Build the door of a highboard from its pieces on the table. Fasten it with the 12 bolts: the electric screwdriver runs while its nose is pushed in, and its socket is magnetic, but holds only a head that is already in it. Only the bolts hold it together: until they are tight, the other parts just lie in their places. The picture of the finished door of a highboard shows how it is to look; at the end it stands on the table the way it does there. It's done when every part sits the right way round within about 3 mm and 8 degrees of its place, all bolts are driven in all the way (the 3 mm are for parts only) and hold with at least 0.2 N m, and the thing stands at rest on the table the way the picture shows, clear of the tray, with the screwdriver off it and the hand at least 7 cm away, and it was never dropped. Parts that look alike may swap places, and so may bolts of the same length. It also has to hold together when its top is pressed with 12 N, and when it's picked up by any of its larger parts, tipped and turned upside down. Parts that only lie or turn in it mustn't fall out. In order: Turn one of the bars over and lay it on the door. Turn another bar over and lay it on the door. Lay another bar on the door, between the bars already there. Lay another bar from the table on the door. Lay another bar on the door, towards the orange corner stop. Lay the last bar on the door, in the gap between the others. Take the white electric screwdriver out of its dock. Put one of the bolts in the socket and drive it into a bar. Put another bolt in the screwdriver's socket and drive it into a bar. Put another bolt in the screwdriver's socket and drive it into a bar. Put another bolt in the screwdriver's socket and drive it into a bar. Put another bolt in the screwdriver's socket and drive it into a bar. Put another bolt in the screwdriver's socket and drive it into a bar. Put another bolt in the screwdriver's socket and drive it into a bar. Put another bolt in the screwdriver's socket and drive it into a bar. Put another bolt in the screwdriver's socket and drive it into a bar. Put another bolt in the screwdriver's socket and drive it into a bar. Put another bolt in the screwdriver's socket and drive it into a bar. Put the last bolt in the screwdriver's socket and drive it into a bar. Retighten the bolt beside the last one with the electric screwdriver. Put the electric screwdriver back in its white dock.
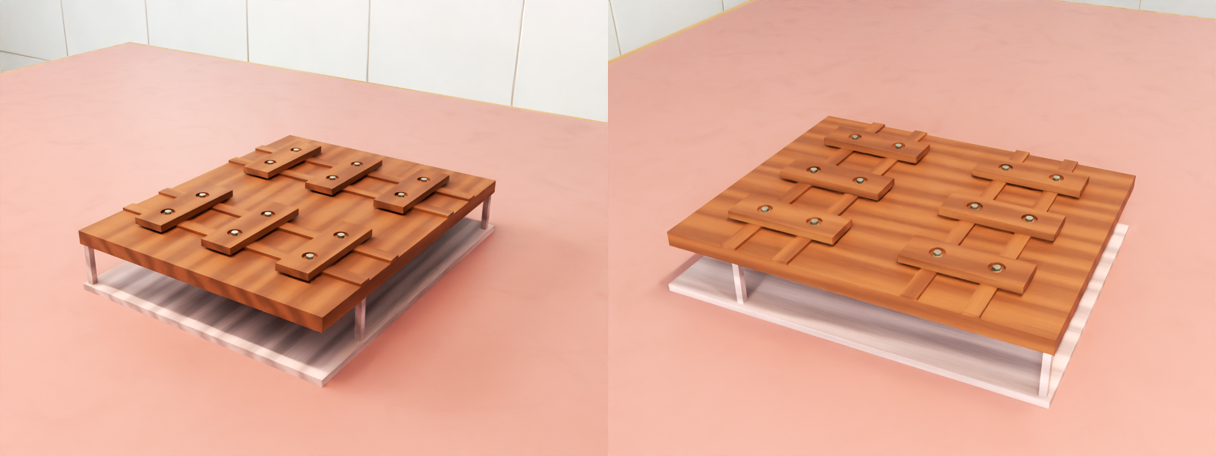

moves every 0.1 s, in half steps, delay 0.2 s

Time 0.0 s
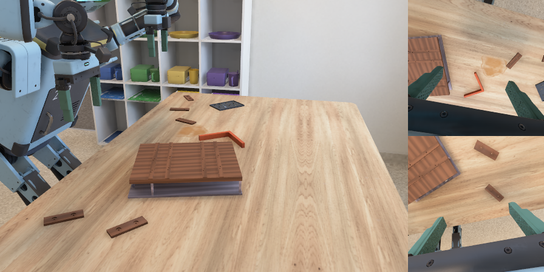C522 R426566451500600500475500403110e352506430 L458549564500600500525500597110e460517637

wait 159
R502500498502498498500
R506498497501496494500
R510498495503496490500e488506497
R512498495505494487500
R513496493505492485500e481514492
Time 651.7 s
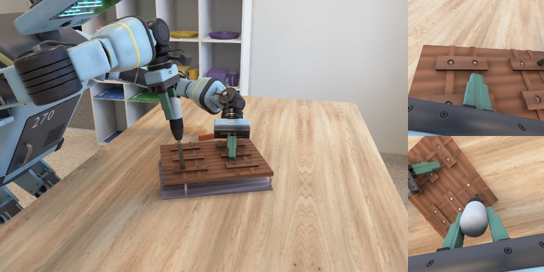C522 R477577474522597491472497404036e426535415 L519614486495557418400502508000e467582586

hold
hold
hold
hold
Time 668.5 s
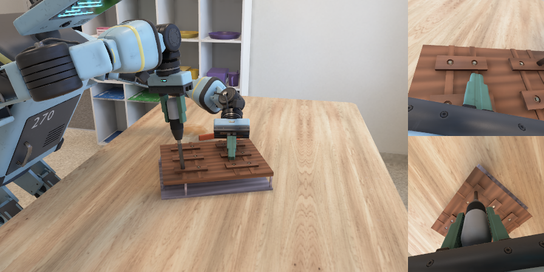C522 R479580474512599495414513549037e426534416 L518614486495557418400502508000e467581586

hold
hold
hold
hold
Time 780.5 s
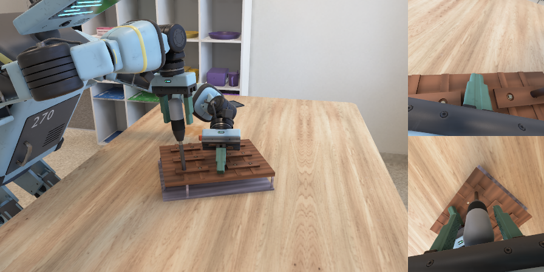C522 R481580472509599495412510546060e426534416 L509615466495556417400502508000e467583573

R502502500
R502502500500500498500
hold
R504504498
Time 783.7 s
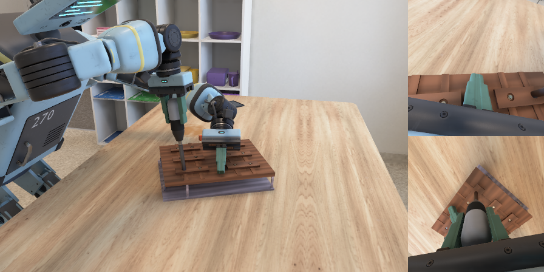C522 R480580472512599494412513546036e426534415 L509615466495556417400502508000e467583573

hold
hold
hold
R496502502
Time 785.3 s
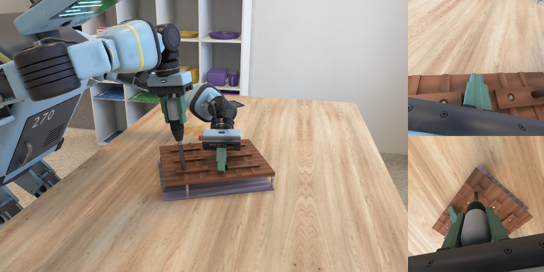C522 R479580472513599494413514547036e425534415 L509615466495556417400502508000e467583573

hold
R493502507498498496500
hold
hold
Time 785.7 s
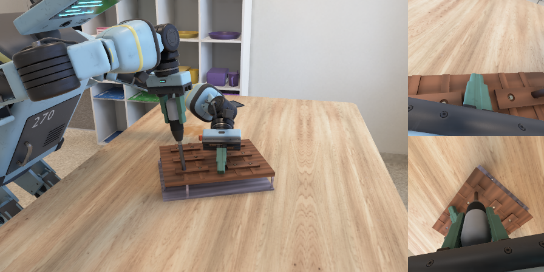C522 R479580472513599494413515547036e425534415 L509615466495556417400502508000e467583573

hold
R495506507
hold
R493504507
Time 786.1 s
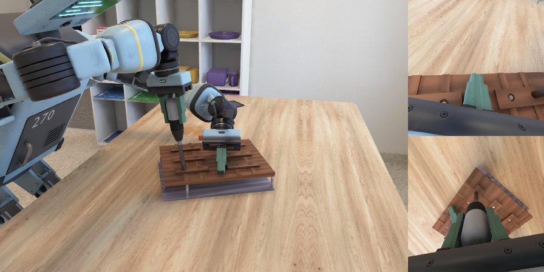C522 R479580472513599494413515547035e425534415 L510615466495556417400502508000e467583573

hold
R491504507498498496490
R491504509498498496490
R489506509498498496490
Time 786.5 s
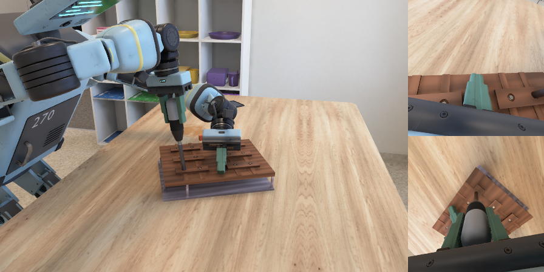C522 R479580472514599494413515547036e425534415 L510615466495556417400502508000e467583573

R489506509498498496490
R489506509498498496490
R487506509497498494500
R487504511
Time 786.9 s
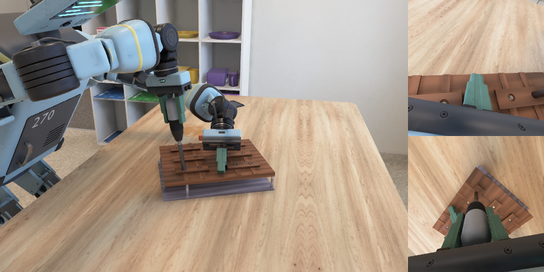C522 R479580472514599494413515547036e425533414 L510615466495556417400502508000e467583573

hold
R489508511
R487506511
hold
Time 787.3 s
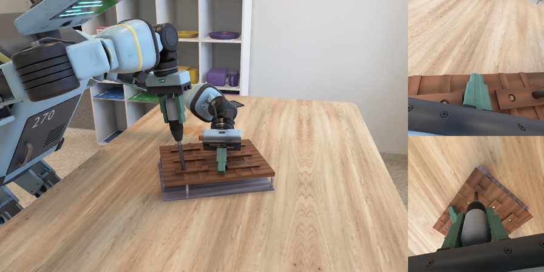C522 R479580472514599493413516547036e425533414 L510615466495556417400502508000e467583573

hold
R487508511
R487506511
R489508511e498490502
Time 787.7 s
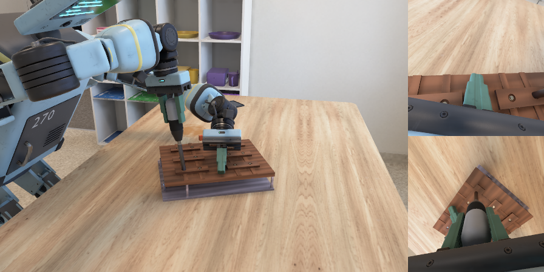C522 R478580472515599494413516547036e425533414 L510615466495556417400502508000e467583573

R487506511
R487506511
hold
R487506511495496494500
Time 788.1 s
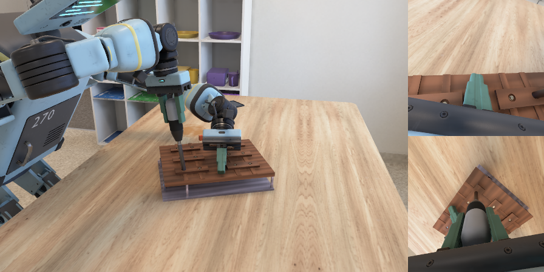C522 R478580472515599494413516547036e424532414 L510615466495556417400502508000e467582573

R485508514
R485506514
R483506514495498494500
hold
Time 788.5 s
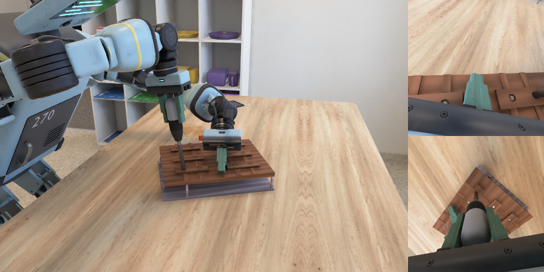C522 R478580472515599494413516547036e424532414 L510615465495556417400502508000e467582573

R481508514
R479508514495496494500
R480508516493496493500
hold
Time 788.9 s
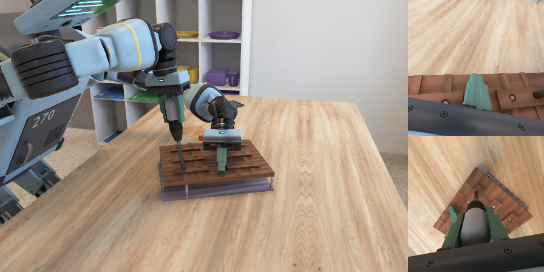C522 R478580472515599494414516547036e424532414 L510615465495556417400502508000e467582573

R482508516493496495490
R482508516495496494490
R484510516495496494464
R484508516
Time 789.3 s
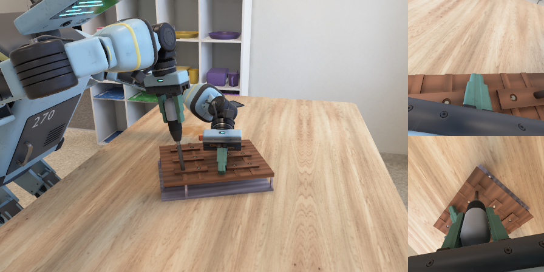C522 R478580472515599494413516547035e424532414 L510615465495556417400502508000e467583573

hold
hold
hold
hold
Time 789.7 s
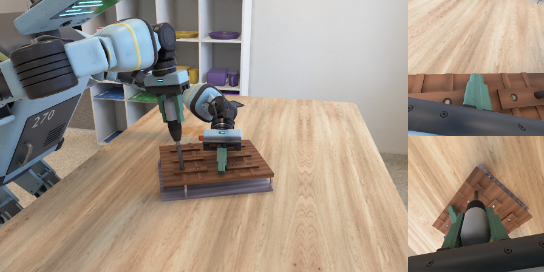C522 R478580472515599494413516547036e424532414 L510615465495556417400502508000e467582573

hold
R483508514493498493500
hold
hold
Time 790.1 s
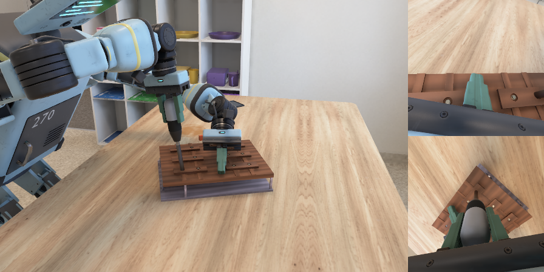C522 R478580472516599494413516547036e424532414 L510615465495556417400502508000e467582573

hold
hold
hold
hold
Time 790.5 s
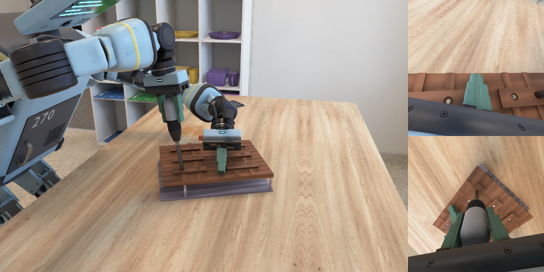C522 R478580472516599494413517547037e424532414 L510615465495556417400502508000e467582573

R485508514
hold
hold
hold
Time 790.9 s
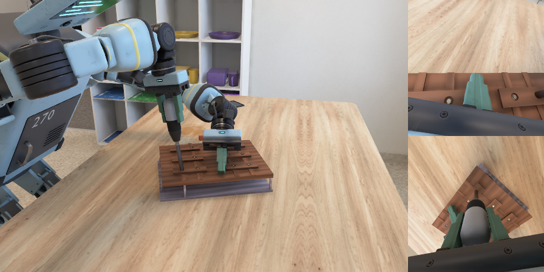C522 R478580472516599494413517547036e424532414 L510615465495556417400502508000e467582573

hold
hold
hold
hold
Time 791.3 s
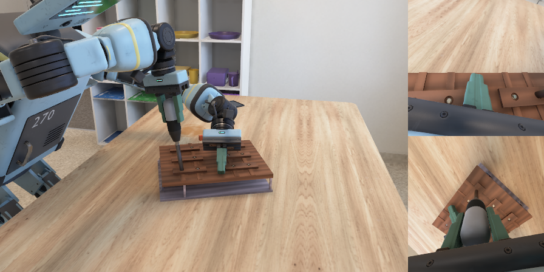C522 R477580473516599494413517547037e424532414 L510615465495556417400502508000e467582573

hold
hold
hold
R487510513
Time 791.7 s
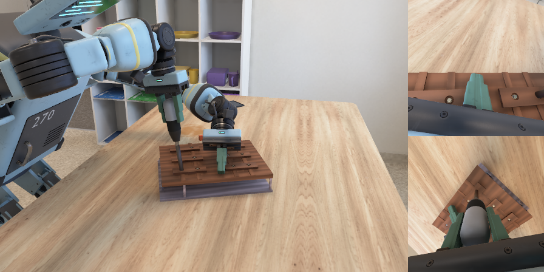C522 R477580473516599494413517547036e424532414 L510615465495556417400502508000e467582573

R487508513
hold
R487510511
R487508511
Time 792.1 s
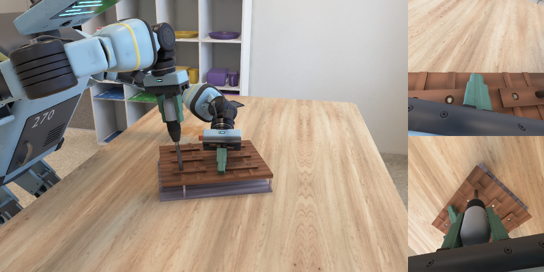C522 R477580473516599494413517547037e424532414 L510615465495556417400502508000e467582573

hold
hold
R487512511
R487510511
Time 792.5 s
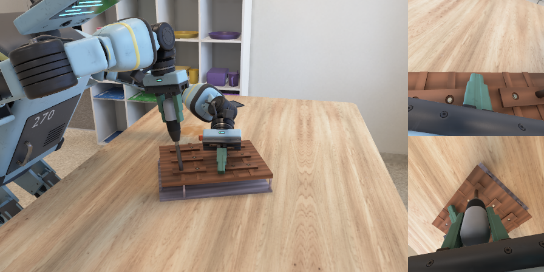C522 R477579473516599494413517547037e424532414 L510615465495556417400502508000e467582573

hold
R487508511
R489508511496498496500
R491508509496498498500
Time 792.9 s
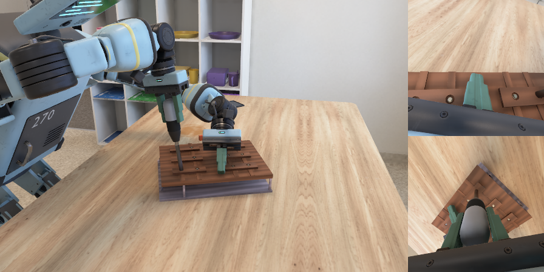C522 R477580473516599494413517547036e424532414 L510615465495556417400502508000e467583573

R495508509496498498500
R497508506496498496500
R498508504498498498500
R500508504
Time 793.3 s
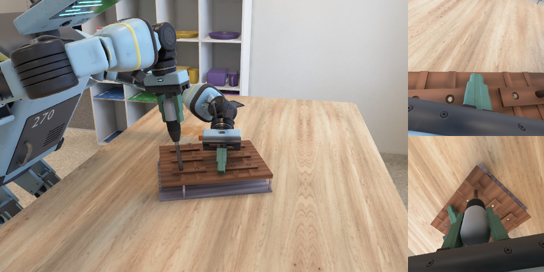C522 R477580473514599494413515547036e425532415 L510615466495556417400502508000e467583573

R500508504498498498500
R502508502500498500500
hold
hold
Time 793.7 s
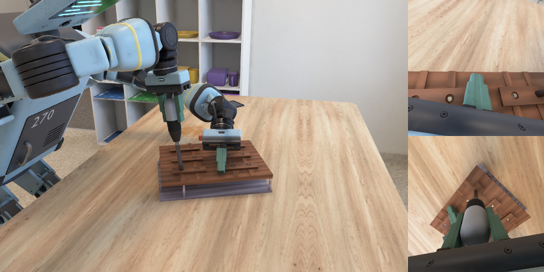C522 R478579473513599494412514546035e425533415 L509615466495556417400502508000e467583573

hold
hold
hold
hold
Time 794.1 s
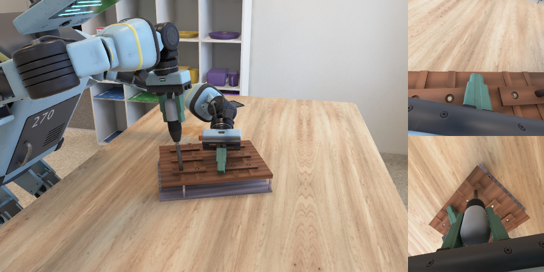C522 R478579473512599494412513545036e425533415 L509615466495556417400502508000e467583573

hold
hold
hold
hold
